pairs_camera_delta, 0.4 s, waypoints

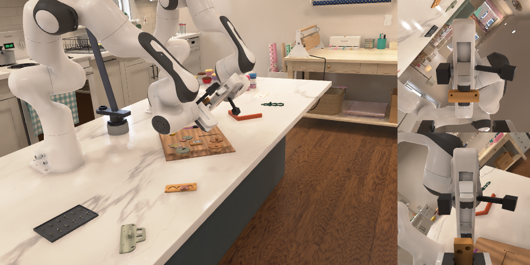R 22 -115 1354, 51 -33 79, 65 76 -10, 15. L 60 -135 1410, -51 33 -79, 57 -57 -60, 54. Camera 567, -6 -94 -35

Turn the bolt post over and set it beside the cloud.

R: position x=+0 y=+0 z=+0 rotation rx=-0.1 ry=-0.1 rz=+0.0 grip=-7 | L: position x=-25 y=+14 z=-38 rotation rx=-0.3 ry=-0.5 rz=+0.1
